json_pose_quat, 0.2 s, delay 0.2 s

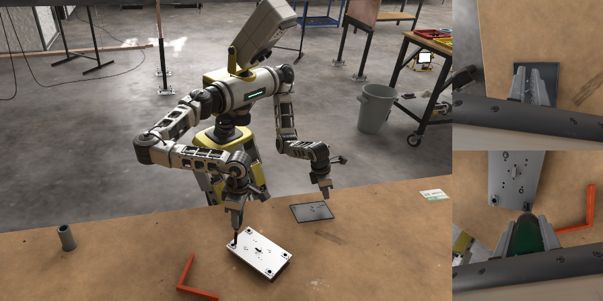R 422 -367 167, 2 1 -100, 53 -85 0, 35. L 472 56 63, 20 23 -95, 75 -66 0, 9. Base. Camera 944 -883 925, -62 55 -57, 65 76 2
{"right": {"position": [0.422, -0.367, 0.167], "rotation": [0.002, -0.961, -0.275, -0.010], "gripper": 0.035}, "left": {"position": [0.472, 0.056, 0.063], "rotation": [0.065, -0.900, -0.407, -0.142], "gripper": 0.009}, "base": [0.000, 0.000, 0.000]}

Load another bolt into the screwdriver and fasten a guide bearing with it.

{"right": {"position": [0.422, -0.367, 0.169], "gripper": 0.025}, "left": {"position": [0.472, 0.058, 0.051], "rotation": [0.067, -0.892, -0.423, -0.141], "gripper": 0.010}}
